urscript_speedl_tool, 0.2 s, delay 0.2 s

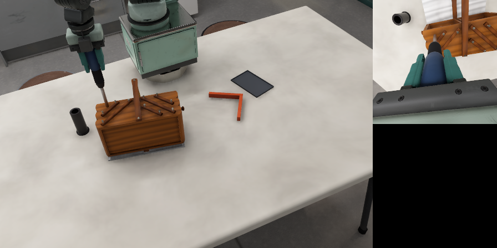R -321 603 872, 0 100 0, 99 0 17, 34. Camera 920, -5 70 71, 100 8 0

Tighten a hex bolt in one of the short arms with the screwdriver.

speedl(in_tool([0.000, 0.000, 0.000, 0.00, 0.00, 0.00]), a=5)
rq_move(252)
